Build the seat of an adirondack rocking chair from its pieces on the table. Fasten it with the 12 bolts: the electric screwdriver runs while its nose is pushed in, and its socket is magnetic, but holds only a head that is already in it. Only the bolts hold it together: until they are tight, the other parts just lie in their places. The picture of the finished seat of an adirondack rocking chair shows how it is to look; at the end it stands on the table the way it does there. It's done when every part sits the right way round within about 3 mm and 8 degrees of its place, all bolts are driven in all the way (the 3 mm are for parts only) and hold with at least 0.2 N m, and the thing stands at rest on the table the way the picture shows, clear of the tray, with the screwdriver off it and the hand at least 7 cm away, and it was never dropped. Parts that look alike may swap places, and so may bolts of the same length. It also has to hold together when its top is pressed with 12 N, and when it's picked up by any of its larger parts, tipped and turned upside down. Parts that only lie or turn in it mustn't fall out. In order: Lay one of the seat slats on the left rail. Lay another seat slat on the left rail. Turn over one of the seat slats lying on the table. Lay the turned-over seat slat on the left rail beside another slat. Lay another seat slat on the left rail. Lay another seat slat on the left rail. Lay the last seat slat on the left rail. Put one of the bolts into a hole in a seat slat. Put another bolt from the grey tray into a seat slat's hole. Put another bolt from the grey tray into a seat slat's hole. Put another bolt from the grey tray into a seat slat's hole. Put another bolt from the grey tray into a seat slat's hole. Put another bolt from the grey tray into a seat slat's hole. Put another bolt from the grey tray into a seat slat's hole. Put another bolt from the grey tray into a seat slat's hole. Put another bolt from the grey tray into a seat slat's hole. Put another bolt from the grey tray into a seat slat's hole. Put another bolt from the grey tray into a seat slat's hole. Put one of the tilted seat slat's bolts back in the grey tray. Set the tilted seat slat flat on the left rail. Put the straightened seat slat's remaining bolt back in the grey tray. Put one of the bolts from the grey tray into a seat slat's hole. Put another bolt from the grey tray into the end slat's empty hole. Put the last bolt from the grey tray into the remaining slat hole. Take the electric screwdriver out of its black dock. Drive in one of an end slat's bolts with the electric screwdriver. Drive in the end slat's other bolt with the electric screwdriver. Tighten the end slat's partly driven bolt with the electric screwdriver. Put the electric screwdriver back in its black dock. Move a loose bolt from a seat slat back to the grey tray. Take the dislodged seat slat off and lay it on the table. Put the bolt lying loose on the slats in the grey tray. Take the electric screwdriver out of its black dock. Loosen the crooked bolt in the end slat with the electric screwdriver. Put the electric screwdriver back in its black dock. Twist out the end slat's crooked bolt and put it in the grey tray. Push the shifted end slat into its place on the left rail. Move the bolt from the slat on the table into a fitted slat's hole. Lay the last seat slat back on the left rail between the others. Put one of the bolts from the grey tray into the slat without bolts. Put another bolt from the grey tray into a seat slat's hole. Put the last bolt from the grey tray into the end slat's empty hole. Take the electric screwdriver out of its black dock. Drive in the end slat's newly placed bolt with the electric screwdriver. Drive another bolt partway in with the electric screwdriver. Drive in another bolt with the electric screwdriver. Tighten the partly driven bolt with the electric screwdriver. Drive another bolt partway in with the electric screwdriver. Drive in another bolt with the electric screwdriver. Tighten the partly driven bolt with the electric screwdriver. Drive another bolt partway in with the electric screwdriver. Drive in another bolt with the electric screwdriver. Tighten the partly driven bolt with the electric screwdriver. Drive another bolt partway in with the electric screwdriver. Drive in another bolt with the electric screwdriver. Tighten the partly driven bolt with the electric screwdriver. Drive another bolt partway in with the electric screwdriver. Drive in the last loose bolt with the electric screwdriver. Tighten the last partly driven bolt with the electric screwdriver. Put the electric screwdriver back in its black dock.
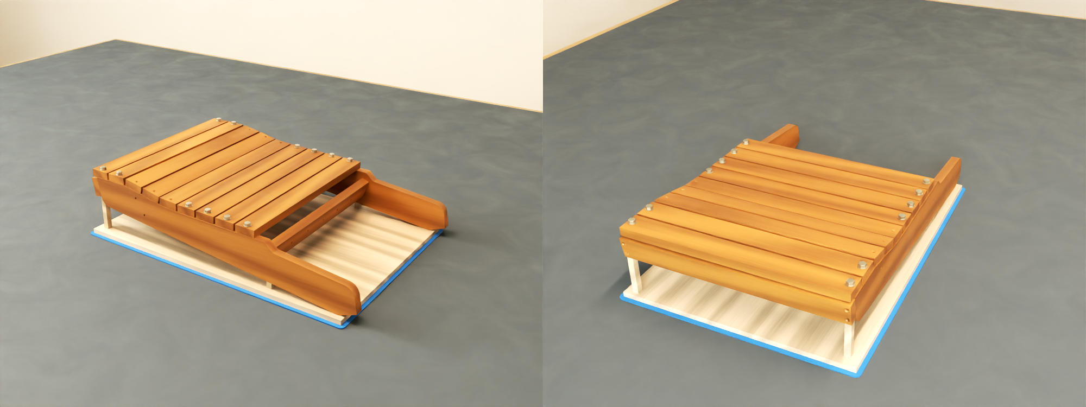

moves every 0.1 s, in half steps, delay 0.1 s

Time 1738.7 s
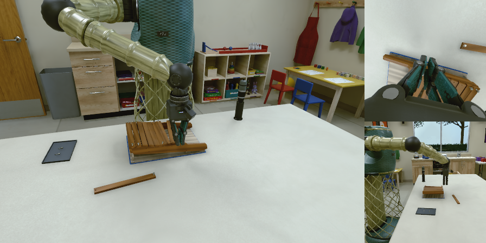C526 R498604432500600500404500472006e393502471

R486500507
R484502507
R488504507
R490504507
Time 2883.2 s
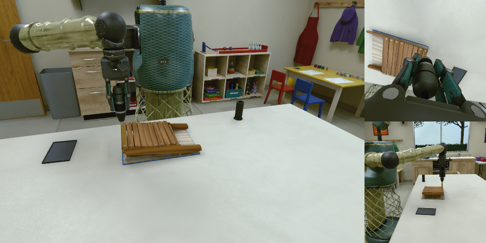C526 R448568428500600500403500474035e346526490

R471496586
R470496590
R470498592e448504541
R470498592
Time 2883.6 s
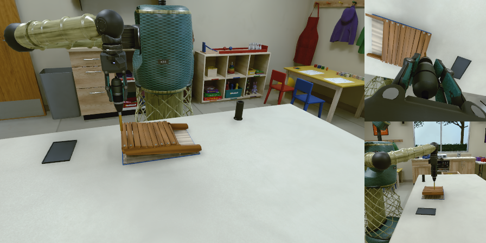C526 R442567448500600499403500474035e335526497

R470498590
R471498584
R478504567e468508532
R487510547
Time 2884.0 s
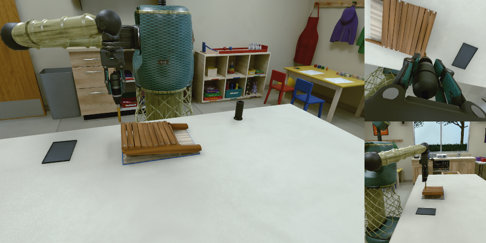C526 R435567466500600499403500474035e324526507

R495510522
hold
hold
hold
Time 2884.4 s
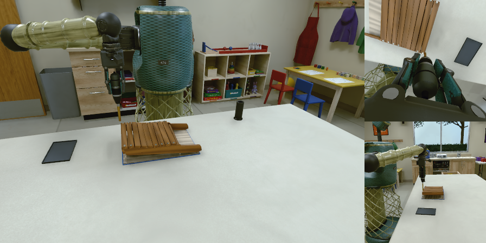C526 R434569470500600500403500474035e322528510

hold
hold
hold
R500496502
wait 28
R502496502
R508494503
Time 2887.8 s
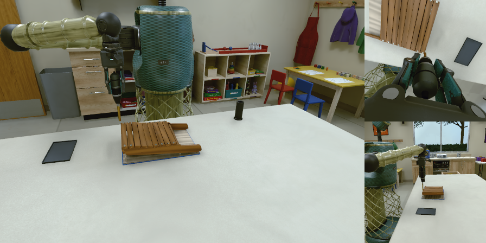C526 R434569470500600500403500474035e321528510

R512494507
R512500507
R508506505
R504508504
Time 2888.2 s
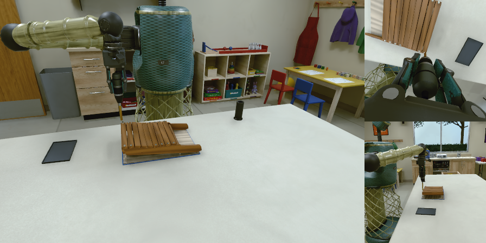C526 R435568471500600500403500474035e322527509

R502506502
hold
R502500502
R502500502
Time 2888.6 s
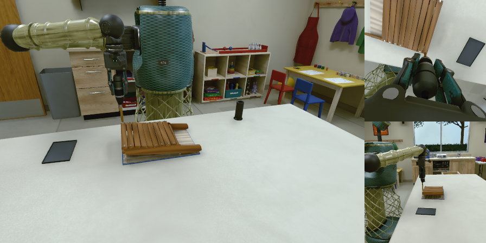C526 R436570472500600500403500474035e323528509

hold
R504498500
hold
R506498500
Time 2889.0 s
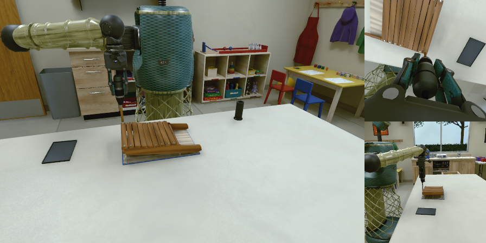C526 R436571472500600500403500474035e323528508

R504498502
R502498504
R500496506
hold
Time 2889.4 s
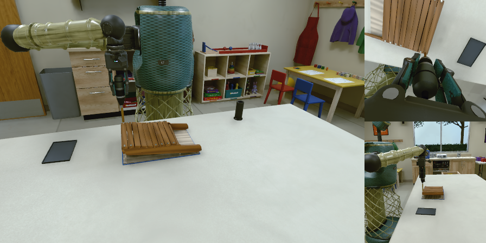C526 R437571472500600500403500474035e323528508

R498498502
R498498500
R498498498
R500498498
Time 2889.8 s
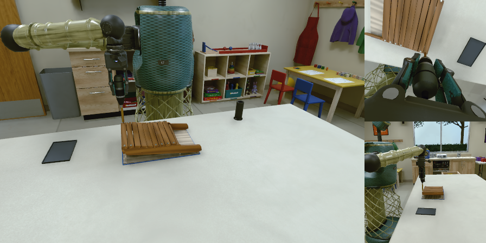C526 R437571472500600499403500474035e323528509

R504498498
R504500500
R502500502
hold
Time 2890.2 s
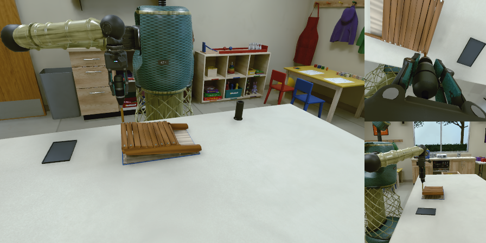C526 R437571472500600500403500474035e323528508

hold
hold
hold
hold
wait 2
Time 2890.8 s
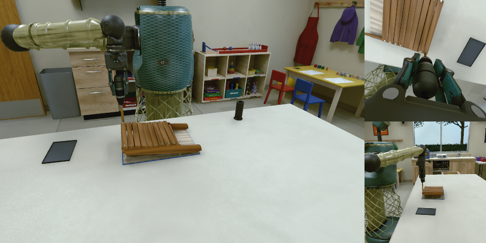C526 R437571472500600499403500474035e323528508

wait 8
R500500500
R500498500
R500496500
R500494500
hold
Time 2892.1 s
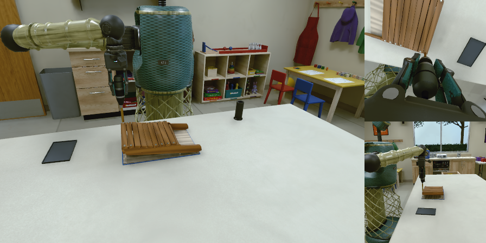C526 R437571472500600500403500474035e323528508

R502496502
hold
hold
R502498502
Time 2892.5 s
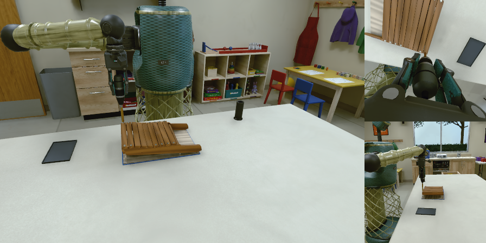C526 R437571472500600500403500474035e323528508

hold
R502498502
hold
R500498502
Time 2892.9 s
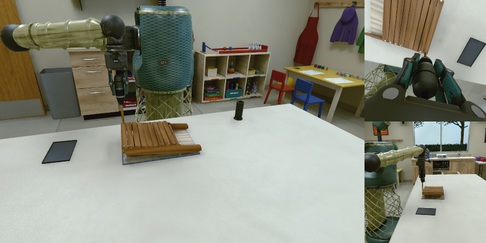C526 R437571472500600499403500474035e323528508

R498498500
hold
hold
R502498500
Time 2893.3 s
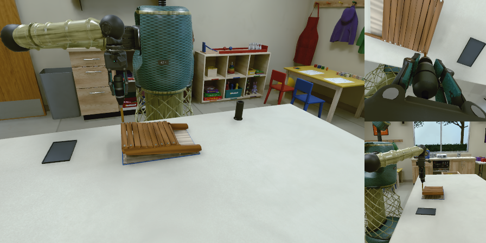C526 R437571472500600500403500474035e323528509

R504498500502500502500
hold
hold
hold
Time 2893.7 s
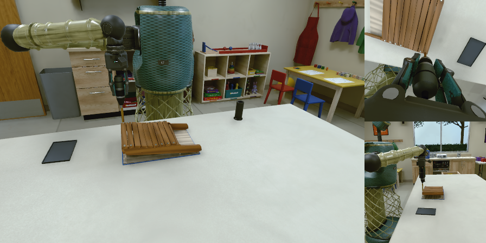C526 R437571472500600500403500474035e323528508

R500498504
hold
R500498502
R500500500
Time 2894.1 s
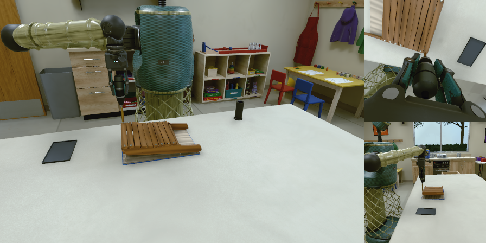C526 R437571472500600500403500474035e323528508

hold
hold
hold
hold
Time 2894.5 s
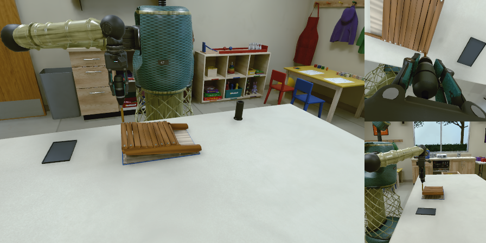C526 R437571472500600500403500474035e323528508

hold
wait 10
R502498500
R502496500
hold
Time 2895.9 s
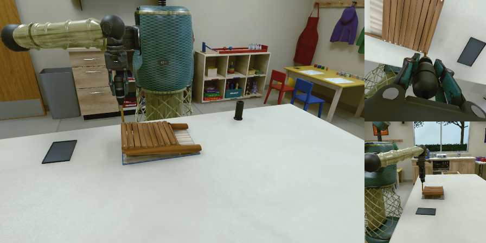C526 R437571472500600500403500474035e323528508

R500494502
R500494500
hold
R502496500
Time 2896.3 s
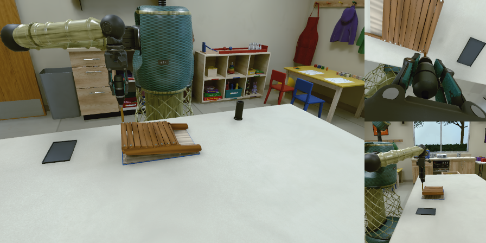C526 R437571472500600500403500474035e323527508

hold
R502498500
hold
R502498498
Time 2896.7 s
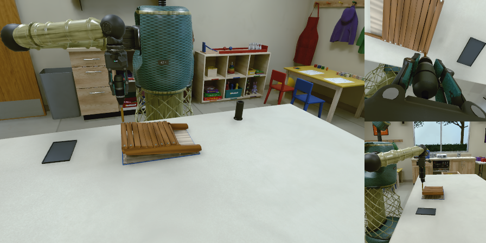C526 R437571472500600500403500474035e323527508

R502498498
R502498500
R502498502
R502498504
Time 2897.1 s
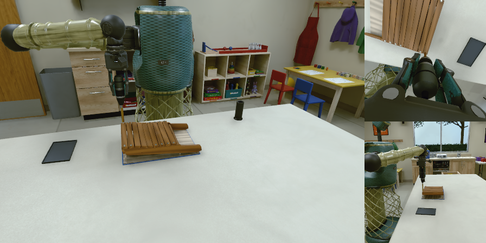C526 R437571472500600501403500474035e324527508

R500498504
R498496504
R498496502
R498498500
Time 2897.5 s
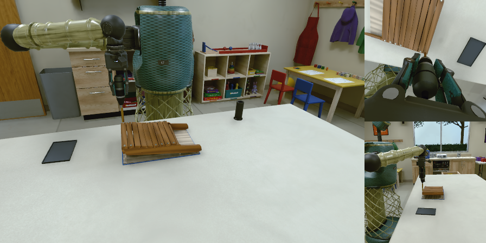C526 R437571472500600500403500474035e323527508

hold
R500498498
R502498498
R504498500
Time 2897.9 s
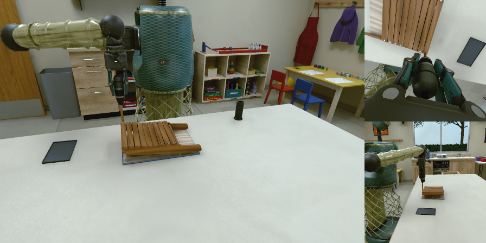C526 R436571472500600501403500474035e323527508

R504500502
hold
hold
hold
